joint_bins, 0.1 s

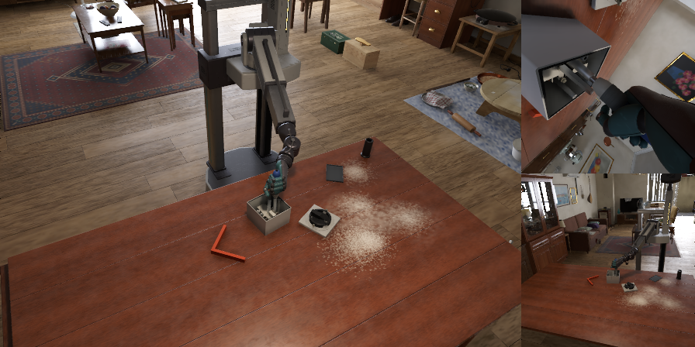R joints 16 74 190 -89 -34 4, 778 -371 931, 3 -99 -15, 98 5 -19, 0, tips 35 64 102, 19 34 78, 5 28 74, -9 26 68, -21 28 65. Torso joints 678. Base. Camera 1667 -894 1919, -65 38 -66, 47 88 3

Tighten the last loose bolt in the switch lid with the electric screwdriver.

128 129 127 129 128 127 0 128 128 128 128 128 128 128 128 128 128 128 128 128 128 128 128 128 128 128
